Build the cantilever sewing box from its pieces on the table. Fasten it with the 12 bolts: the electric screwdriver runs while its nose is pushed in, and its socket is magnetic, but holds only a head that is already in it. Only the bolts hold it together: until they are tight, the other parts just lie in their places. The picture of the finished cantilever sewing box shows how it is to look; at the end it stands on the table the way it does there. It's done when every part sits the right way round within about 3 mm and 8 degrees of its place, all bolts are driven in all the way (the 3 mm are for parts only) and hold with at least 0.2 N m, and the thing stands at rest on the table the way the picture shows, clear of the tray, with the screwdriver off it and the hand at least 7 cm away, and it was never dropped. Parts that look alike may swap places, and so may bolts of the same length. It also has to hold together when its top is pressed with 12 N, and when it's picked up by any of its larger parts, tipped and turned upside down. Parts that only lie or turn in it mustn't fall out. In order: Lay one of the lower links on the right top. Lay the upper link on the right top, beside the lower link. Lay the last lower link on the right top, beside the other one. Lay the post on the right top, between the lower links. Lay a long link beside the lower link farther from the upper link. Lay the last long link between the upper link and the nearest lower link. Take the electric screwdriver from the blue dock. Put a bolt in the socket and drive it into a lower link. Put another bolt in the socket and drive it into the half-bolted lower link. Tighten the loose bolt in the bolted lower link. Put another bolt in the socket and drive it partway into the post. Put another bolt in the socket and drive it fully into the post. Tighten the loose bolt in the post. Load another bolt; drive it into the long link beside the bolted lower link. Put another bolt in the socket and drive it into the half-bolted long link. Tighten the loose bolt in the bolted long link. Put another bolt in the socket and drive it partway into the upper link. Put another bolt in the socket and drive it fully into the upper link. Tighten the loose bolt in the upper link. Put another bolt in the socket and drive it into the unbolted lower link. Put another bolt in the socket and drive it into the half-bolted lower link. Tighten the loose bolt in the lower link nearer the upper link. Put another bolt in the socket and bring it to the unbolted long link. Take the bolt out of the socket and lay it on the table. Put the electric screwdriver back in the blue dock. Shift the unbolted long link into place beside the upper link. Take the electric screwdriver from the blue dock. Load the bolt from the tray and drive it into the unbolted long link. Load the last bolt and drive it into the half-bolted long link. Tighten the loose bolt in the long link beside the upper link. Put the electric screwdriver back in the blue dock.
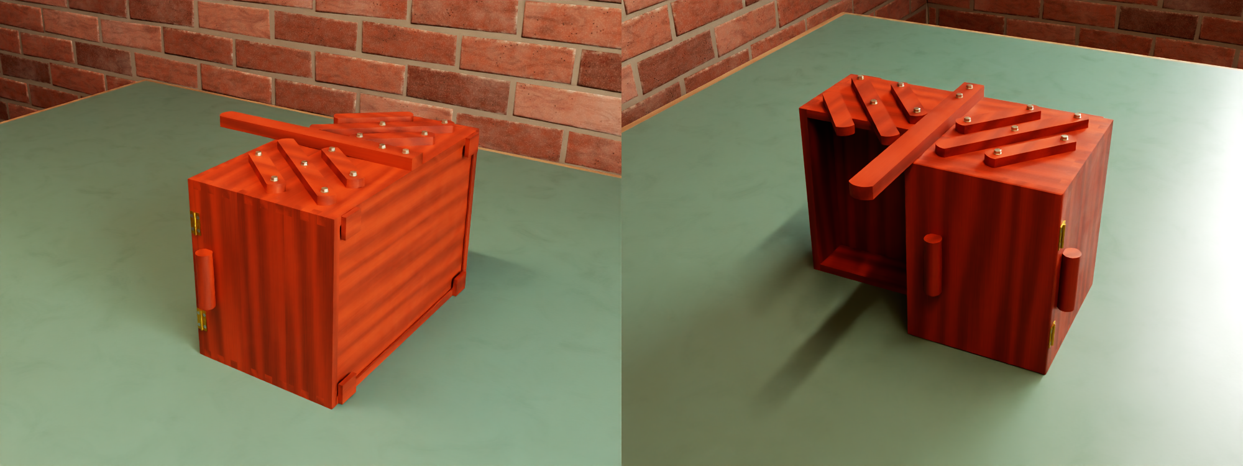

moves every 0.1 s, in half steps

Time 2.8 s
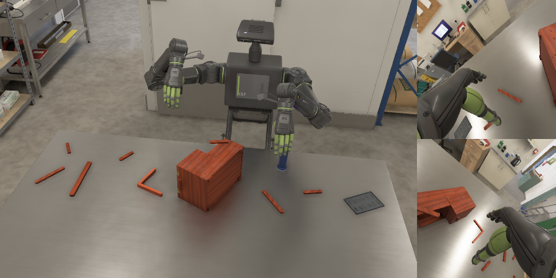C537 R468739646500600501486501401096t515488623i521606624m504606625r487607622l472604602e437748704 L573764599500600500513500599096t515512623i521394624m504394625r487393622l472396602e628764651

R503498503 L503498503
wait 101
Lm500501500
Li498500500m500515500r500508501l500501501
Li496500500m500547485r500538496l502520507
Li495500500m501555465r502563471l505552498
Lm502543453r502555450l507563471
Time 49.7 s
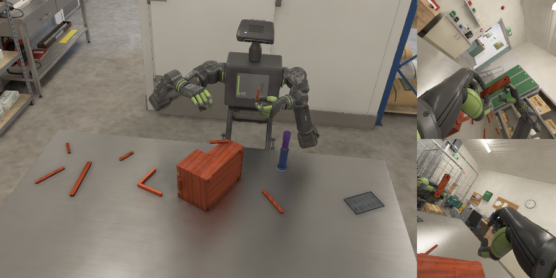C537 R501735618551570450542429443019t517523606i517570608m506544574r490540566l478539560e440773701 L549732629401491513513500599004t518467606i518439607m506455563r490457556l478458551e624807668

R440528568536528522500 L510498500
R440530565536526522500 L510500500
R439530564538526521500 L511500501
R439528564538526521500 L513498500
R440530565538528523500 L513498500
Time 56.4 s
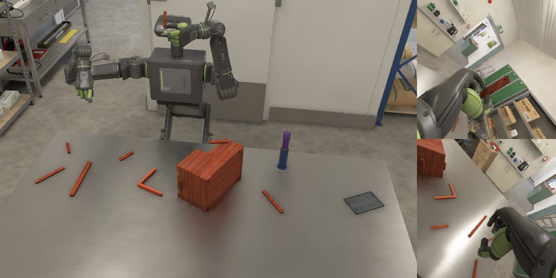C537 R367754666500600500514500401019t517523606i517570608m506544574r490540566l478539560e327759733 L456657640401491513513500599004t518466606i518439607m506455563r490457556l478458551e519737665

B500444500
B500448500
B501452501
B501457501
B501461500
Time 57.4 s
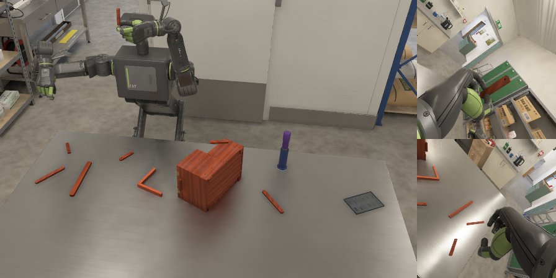C537 R322755671500600500514500401019t517523606i517570608m506544574r490540566l478539560e285759737 L411657645401491513513500599004t518466606i518439607m506455563r490457556l478458551e477737670

hold
hold
hold
hold
hold
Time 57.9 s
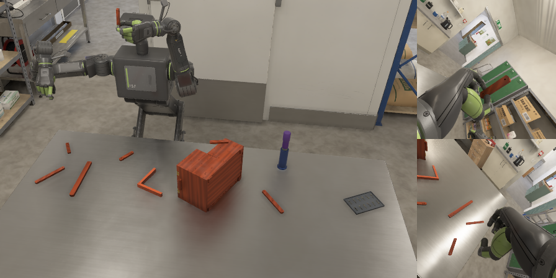C537 R322754671500600500514500401019t517523606i517570608m506544574r490540566l478539560e284759738 L411657645401491513513500599004t518466606i518439607m506455563r490457556l478458551e476737670

hold
hold
hold
hold
hold
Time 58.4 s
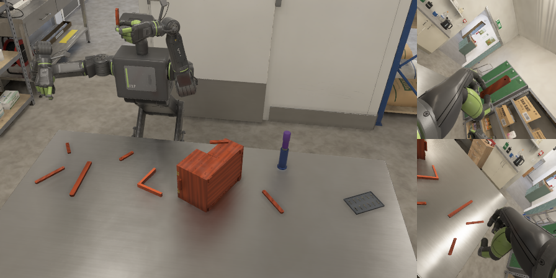C537 R321754671500600500514500401019t517523606i517570608m506544574r490540566l478539560e284759738 L410657645401491513513500599004t518466606i518439607m506455563r490457556l478458551e476737670

hold
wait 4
L507502502502498499500
L514512499505496496500
L526524494509490492500
L538540487515484487500
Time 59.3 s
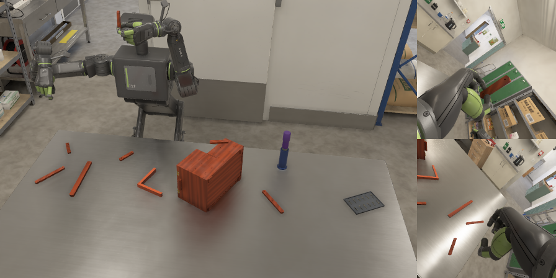C537 R321755671500600500514500401019t517523606i517570608m506544574r490540566l478539560e284759738 L412660644401494508509496600004t518466606i518439607m506455563r490457556l478458551e478738670

L548554483519480482500
L559566480523478478500
L563572479525474477500
L565576478526472476500
L563576476528472474500
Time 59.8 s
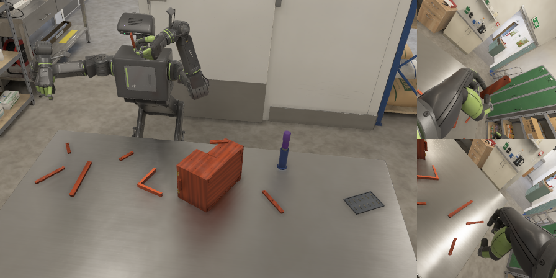C537 R321754671500600500514500401019t517523606i517570608m506544574r490540566l478539560e284759738 L427679637402514487484475596004t518466606i518439607m506455563r490457556l478458551e490741672

L562576475528474474500e546502514
L563574476526474476500e562494524
L563574476526472476500e571486535
L563574476526472476500e566480539
L564572473528472474500e557476538
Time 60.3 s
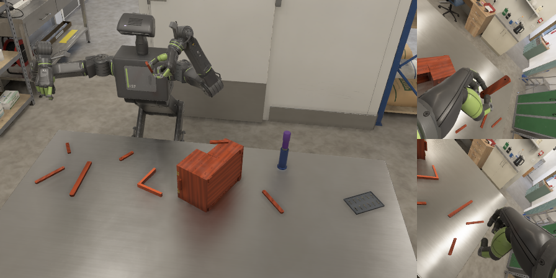C537 R321755671500600500514500401019t517523606i517570608m506544574r490540566l478539560e284759738 L444702629414541470453460579004t518466606i518439607m506455563r490457556l478458551e507739679

L562572475526474476500e546474537
L561574476526474476500e538476536
L561576476528472474500e526478528
L559574474528472474500e514476520
L558576473526472476500e508476516
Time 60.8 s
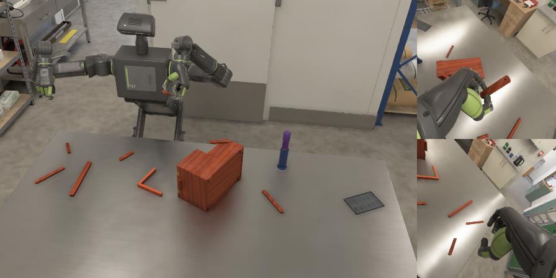C537 R321754671500600500514500401019t517523606i517570608m506544574r490540566l478539560e284759738 L461724621435568464426457552004t518466606i518439607m506455563r490457556l478458551e516733687

L558576470526472476500e499480508
L560574469526472476500e491478502
L558576470528472474500e485478497
L560574472526472476500e478480492
L558574470525472474500
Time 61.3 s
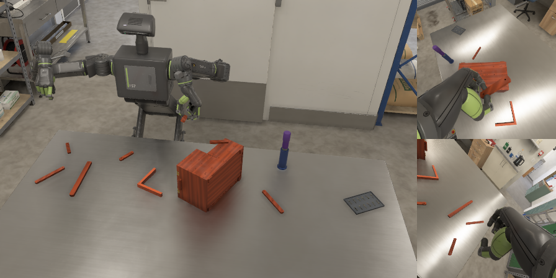C537 R321754671500600500514500401019t517523606i517570608m506544574r490540566l478539560e284759738 L478746613462588471408467520004t518466606i518439607m506455563r490457556l478458551e513728688

L558576470525472474500e461502472
L557580471528472474500e453500469
L557578471526472476500
L557578468526472476500
L554578471525474477500
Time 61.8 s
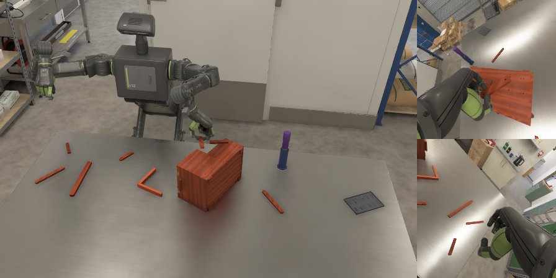C537 R321754671500600500514500401019t517523606i517570608m506544574r490540566l478539560e284758738 L495768604489599489401488489004t518466606i518439607m506455563r490457556l478458551e500731678

L542570478519480482500
L528560487513488487500
L513544494505494493500
L503532500
L500520503
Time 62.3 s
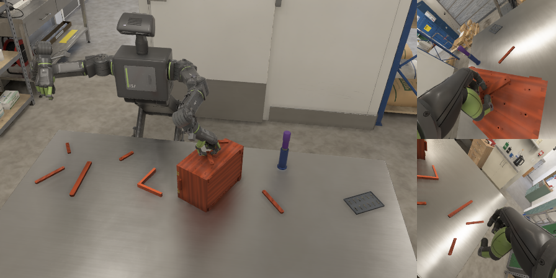C537 R321754671500600500514500401019t517523606i517570608m506544574r490540566l478539560e284758738 L501782601500600499402500478004t518466606i518439607m506455563r490457556l478458551e490740672

L500512503
L501506502
hold
hold
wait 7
Lt500495498
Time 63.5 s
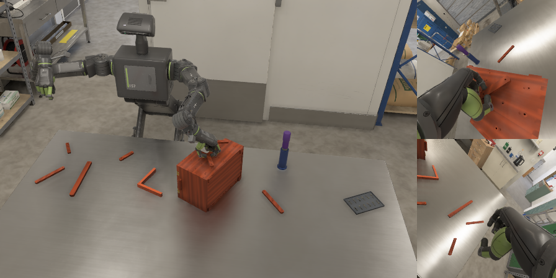C537 R321754671500600500514500401019t517523606i517570608m506544574r490540566l478539560e284758738 L501784601500600498402500478004t518466606i518439607m506455563r490457556l478458551e490741672

hold
hold
hold
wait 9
L500502503499500498500
L500504503
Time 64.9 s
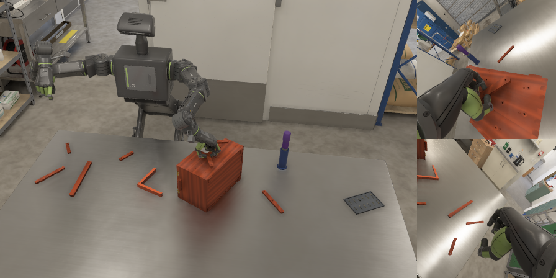C537 R321754671500600500514500401019t517523606i517570608m506544574r490540566l478539560e284758738 L501785601501600498402500478004t518466606i518439607m506455563r490457556l478458551e490741672

L503506503497502500500
L503508503
L503508503
L501506502
L501504502
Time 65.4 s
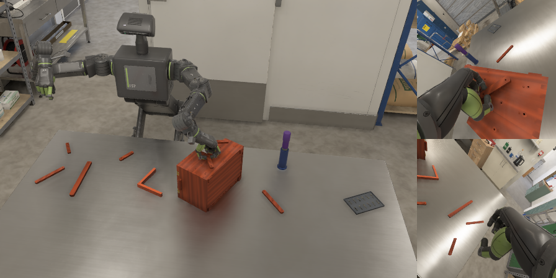C537 R321754671500600500514500401019t517523606i517570608m506544574r490540566l478539560e284758738 L502787601501600497402500479004t518466606i518439607m506455563r490457556l478458551e493742672

L500504503
L500504503
L501502502
L501502502
L501498502
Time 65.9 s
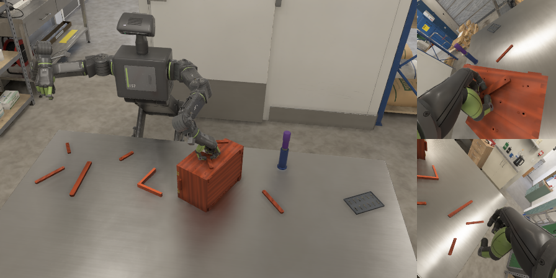C537 R321754671500600500514500401019t517523606i517570608m506544574r490540566l478539560e284758738 L501788601501600497402500479004t518467606i518439607m506455563r490457556l478458551e493742672

hold
hold
hold
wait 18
Lt500497499i500503499
Lt500499500i500501500
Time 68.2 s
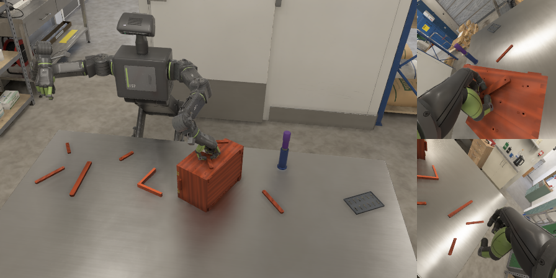C537 R321754671500600500514500401019t517523606i517570608m506544574r490540566l478539560e284758738 L501788601501600497402500479004t517467606i518439607m506455563r490457556l478458551e492742672

Lt500502500i500498500
Lt500504501i500497500
hold
Lt500502500i500498500
Lm500501505r500500503l500501501
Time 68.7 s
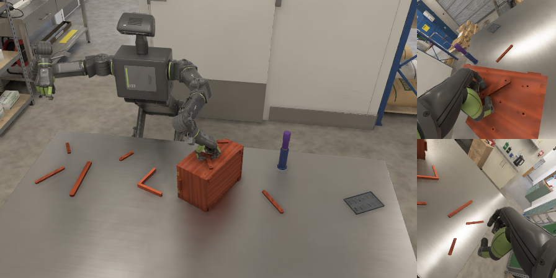C537 R321754671500600500514500401019t517523606i517570608m506544574r490540566l478539560e284758738 L501788601501600497402500479010t517470607i518436607m506455563r490457556l478458551e492742672

Lt500501499m500502507r500502506l501502505
Lt500503499i499497500m500502508r500501504l500502504
Lt500503500m500500506r500502505l501502506
Lm500499504r500501504
Lm500499503r500502503l501501504
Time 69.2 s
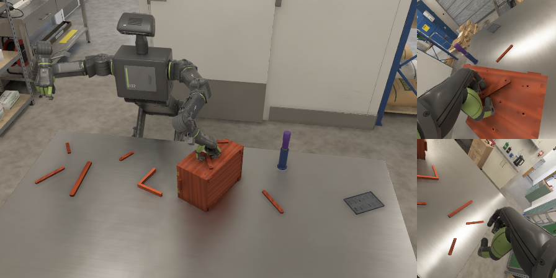C537 R321754671500600500514500401019t517523606i517570608m506544574r490540566l478539560e284758738 L501788601501600497402500479013t517473606i517433607m506457572r490459563l479461557e492742672

Lr500500502
Lr500500502
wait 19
Lt500497500i500503500
Lt500498499i500502499r500500499
Lt500495499i501504499m500500497r500500497l500499498
Lt501495498i501504498l501500497
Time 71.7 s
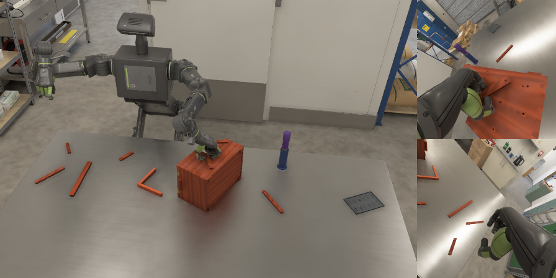C537 R321754671500600500514500401019t517523606i517570608m506544574r490540566l478539560e284758738 L501788601501600497402500479010t517471606i518435607m506456573r490459565l479461559e492742672

Lt500496499m500500497r500500497l501500497
Lt500497499i500503499m500500497r500500497l501500497
Lt500499500i500501500m500500497r500500497
Lt500498499i500502500m500500497r500500497l500500498
Lm500500497r500500497l500500498
